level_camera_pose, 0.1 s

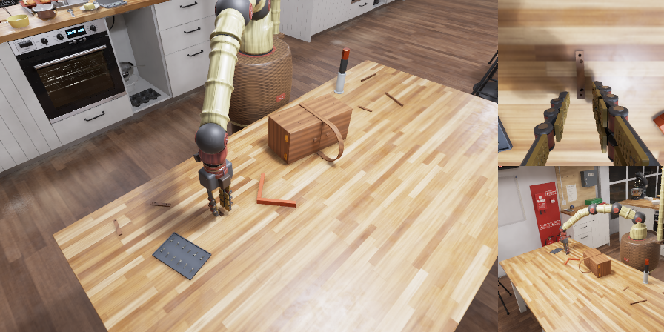R -111 789 679, 0 100 1, 70 -1 71, 31. Base. Camera 1587, -2 67 74, 100 2 0
R472697420500600501570499571031 B500500500

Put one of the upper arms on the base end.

R473699419500600501570500571026
